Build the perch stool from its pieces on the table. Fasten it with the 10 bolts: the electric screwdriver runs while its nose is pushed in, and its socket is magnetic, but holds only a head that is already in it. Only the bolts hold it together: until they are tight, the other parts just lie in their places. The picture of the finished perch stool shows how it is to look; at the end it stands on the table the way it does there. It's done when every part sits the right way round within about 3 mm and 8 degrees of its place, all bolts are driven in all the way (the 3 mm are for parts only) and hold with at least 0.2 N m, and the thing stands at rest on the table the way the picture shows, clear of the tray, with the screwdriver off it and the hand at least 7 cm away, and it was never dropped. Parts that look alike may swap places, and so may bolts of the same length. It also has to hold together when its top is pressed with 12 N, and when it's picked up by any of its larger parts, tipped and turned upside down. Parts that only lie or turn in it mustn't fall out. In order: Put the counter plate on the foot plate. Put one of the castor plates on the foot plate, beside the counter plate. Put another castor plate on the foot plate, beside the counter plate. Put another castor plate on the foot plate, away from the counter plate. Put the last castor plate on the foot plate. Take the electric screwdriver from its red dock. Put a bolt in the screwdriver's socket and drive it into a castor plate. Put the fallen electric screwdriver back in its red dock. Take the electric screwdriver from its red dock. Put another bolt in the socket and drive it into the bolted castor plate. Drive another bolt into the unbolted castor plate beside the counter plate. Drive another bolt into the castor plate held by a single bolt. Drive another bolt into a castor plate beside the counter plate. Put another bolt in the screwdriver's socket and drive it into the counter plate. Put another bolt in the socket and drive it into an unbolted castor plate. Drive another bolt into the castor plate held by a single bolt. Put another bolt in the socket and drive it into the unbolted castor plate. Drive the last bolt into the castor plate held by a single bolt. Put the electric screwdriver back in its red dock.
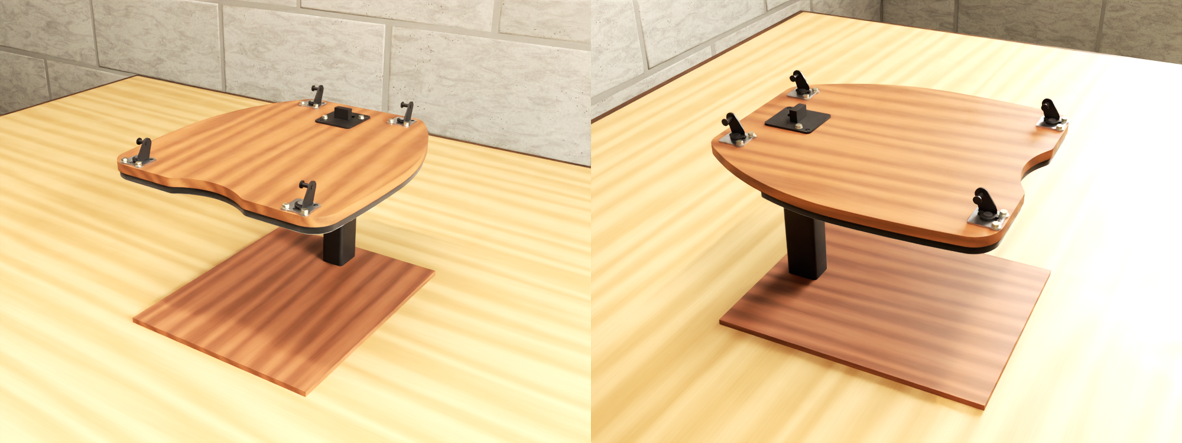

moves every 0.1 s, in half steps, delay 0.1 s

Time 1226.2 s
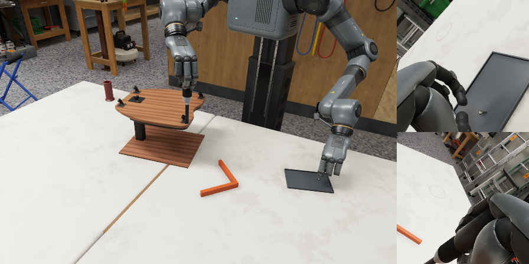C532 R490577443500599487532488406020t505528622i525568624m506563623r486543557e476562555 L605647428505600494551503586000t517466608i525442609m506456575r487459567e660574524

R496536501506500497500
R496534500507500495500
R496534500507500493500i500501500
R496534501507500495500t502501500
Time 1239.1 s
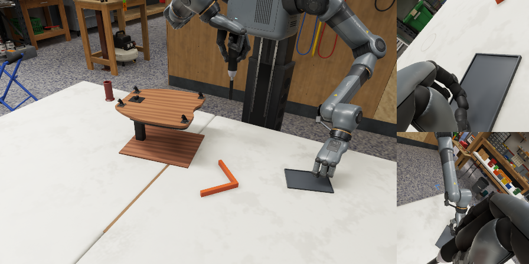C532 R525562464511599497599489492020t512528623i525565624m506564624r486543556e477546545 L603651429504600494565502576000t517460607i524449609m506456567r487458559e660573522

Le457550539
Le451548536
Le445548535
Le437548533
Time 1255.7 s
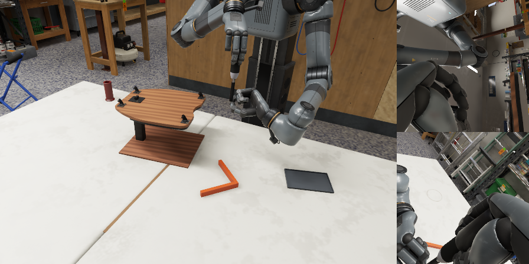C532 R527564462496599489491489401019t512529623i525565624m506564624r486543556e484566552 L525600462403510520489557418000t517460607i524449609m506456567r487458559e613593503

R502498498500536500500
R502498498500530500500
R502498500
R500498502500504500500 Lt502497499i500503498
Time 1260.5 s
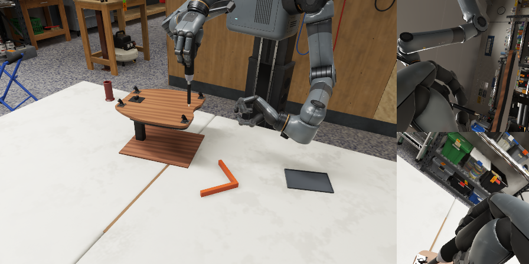C532 R489564454496600492449491414019t512529623i525565624m506564624r486543556e473559556 L529605450405532494528573438000t518465608i525442609m506456575r487459566e623594512

R494504499 L516482468518476482500t500511500i501490500
L516482468518474482500t500515501i502485500
L516480468518474482500t500517503i502483502
L516480470518474482500t500516508i502482509e538486503
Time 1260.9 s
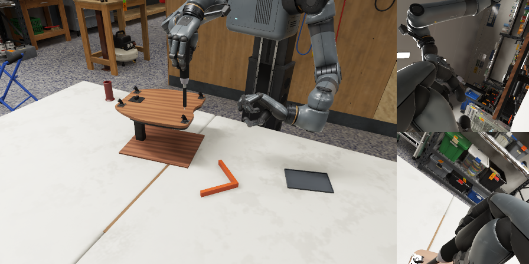C532 R487566454496600492448491415019t512529623i525565624m506564624r486543556e473560556 L533601442413547483549575456017t517477608i526430609m506456575r487459566e629593514

L518478470518474482500t499517513i501486514
L520478470518476482500
L520480470518476482500i500496506
L520480472518474482500t500502502i500498502
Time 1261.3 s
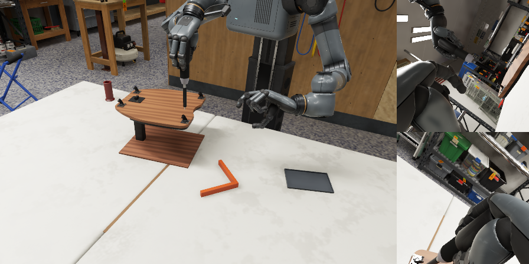C532 R487566454496600492448491415019t512529623i525565624m506564624r486543556e473560556 L537597435425561476566572478044t516495621i527413623m506456575r487459566e638588512

L522480472518474482500
L523478475518476482500
L525478475518476482500
L527478477518474482500
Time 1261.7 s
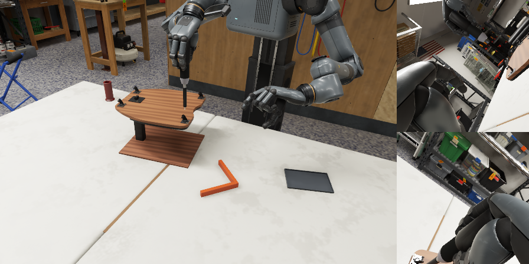C532 R487566454496600492448491415019t512529623i525565624m506564624r486543556e473560556 L542593429440575473578563502046t516496622i527411624m506456575r487459566e645582509

L525480479520474482500
L523480479520474482500
L523480481519474480500e492498485
L520484482519474480500
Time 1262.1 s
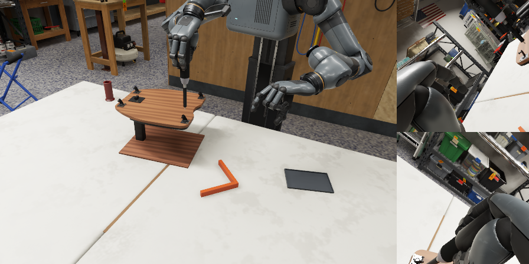C532 R487566454496600492448491415019t512529623i525565624m506564624r486543556e473560556 L548589423456586475583549526046t516496622i527411624m506456575r487459566e647580505

L520484484518474482500
L520484484518476482500
L518486484519476480500
L516490486519476480500
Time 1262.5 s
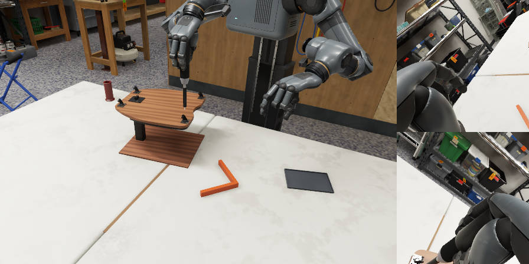C532 R487566454496600492448491415019t512529623i525565624m506564624r486543556e473560556 L553586420474595482582532548046t516496622i527411624m506456575r487459566e644578499

L514490488518476482500
L511490489518476482500
L511490491519476480500
L511492491516478482500
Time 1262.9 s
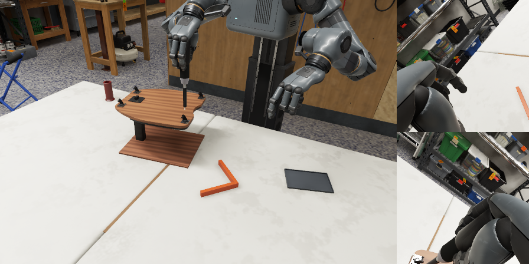C532 R487566454496600492448491415019t512529623i525565624m506564624r486543556e473560557 L557585417490599493574512566046t516496622i527411624m506456575r487459566e641575490

L507494493514482488500
L505494495509490493500
L502498498502496496500
hold
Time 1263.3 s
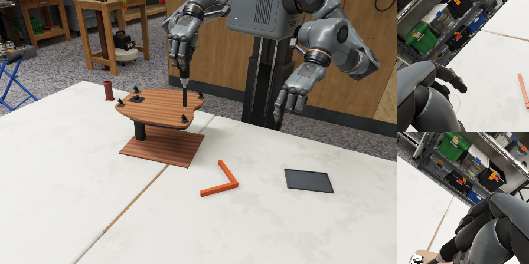C532 R487566454496600492448491415019t512529623i525565624m506564624r486543556e473560557 L559583416499600501567500574046t516496622i527411624m506456575r487459566e639572486

hold
L502498502
hold
hold
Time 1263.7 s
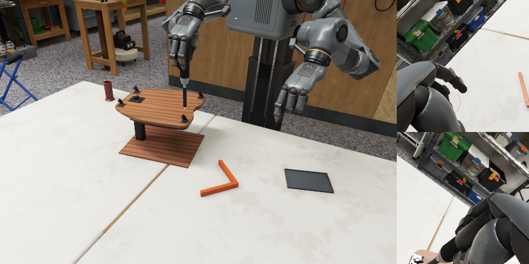C532 R487566454496600492448491415019t512529623i525565624m506564624r486543556e473560556 L559584416499600501567500575046t516496622i527411624m506456575r487459566e639572486

hold
hold
hold
Rt508535485
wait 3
Rt507535485
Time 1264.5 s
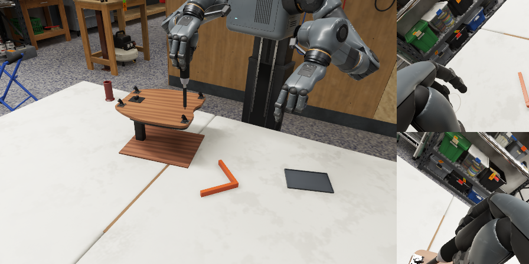C532 R487566454496600492448491415019t512529623i525566624m506564624r486543556e473560556 L559584416499600501567500575046t516496622i527411624m506456575r487459566e639572486

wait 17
Rt506535485
hold
hold
Rt507535485
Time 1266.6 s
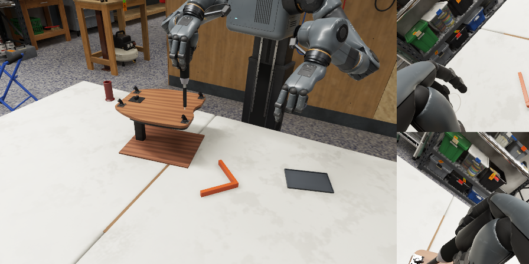C532 R487566454496600492448491415019t511529623i525565624m506564624r486543556e473560556 L559584416499600501567500575046t516496622i527411624m506456575r487459566e639572486

hold
hold
hold
hold
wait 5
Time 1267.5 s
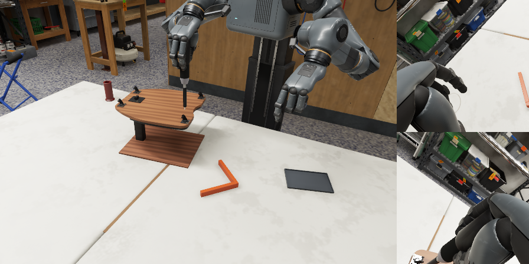C532 R487566454496600492448491415019t511529623i525565624m506564624r486543556e473560556 L559584416499600501567500575046t516496622i527411624m506456575r487459566e639572486

hold
hold
Rt508535485
hold
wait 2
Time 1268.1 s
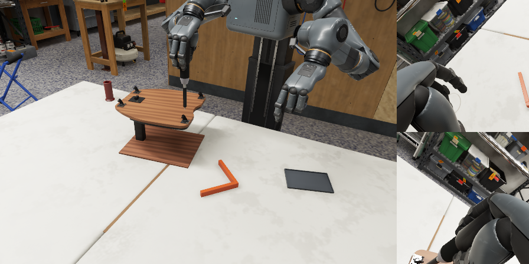C532 R487566454496600492448491415019t512529623i525566624m506564624r486543556e473560556 L559584416499600501567500575046t516496622i527411624m506456575r487459566e639572486

hold
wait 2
Rt507535485
hold
hold
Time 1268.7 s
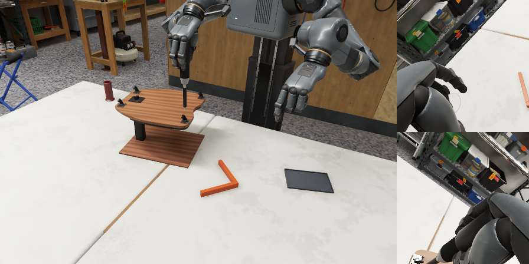C532 R487566454496600492448491415019t512529623i525566624m506564624r486543556e473560556 L559584416499600501567500575046t516496622i527411624m506456575r487459566e639572486

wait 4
R509500493
R518506484
R523512481
R519516480 L500500500
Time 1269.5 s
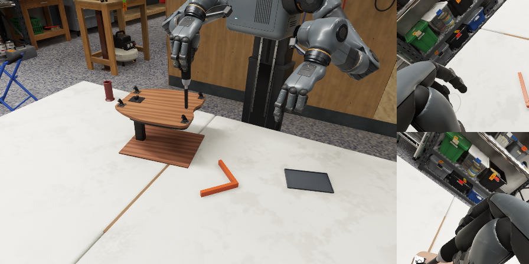C532 R490567452496600492448491415019t512529623i525566624m506564624r486543556e475559554 L559583416499600501567500575046t516496622i527411624m506456575r487459566e639572486

R508516487
R501514494500500500500
R494512497
R496506500
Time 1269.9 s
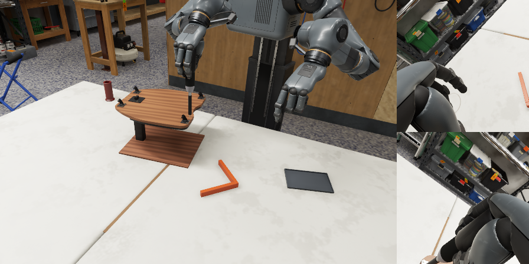C532 R491571449496600493448492415019t512529623i525566624m506564624r486543556e476560553 L559584416499600501567500575046t516496622i527411624m506456575r487459566e639572486

R498502500
R500502500
R500502500
hold
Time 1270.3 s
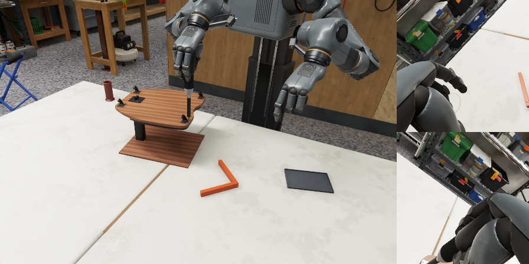C532 R491572448496600493448492415019t512529623i525566624m506564624r486543556e476560554 L559584416499600501567500575046t516496622i527411624m506456575r487459566e639572486

hold
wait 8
R500498502
R500500502
R500502502
